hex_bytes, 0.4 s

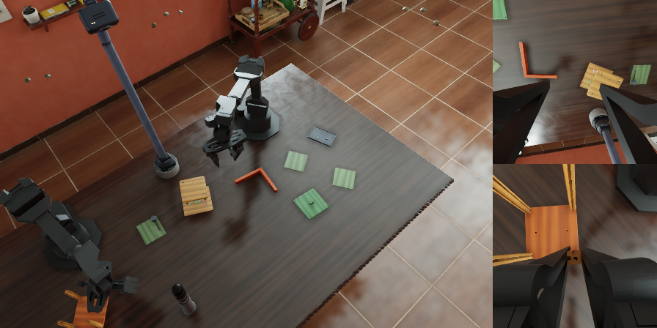R -520 1192 332, -38 93 4, -1 -5 100, 11. L -104 1040 742, -4 100 -9, -87 -8 -49, 62. Camera 1317, -3 82 57, 100 3 0

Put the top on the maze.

7078DB75D8D1767492E6A6497E86BA69196DAD21A0
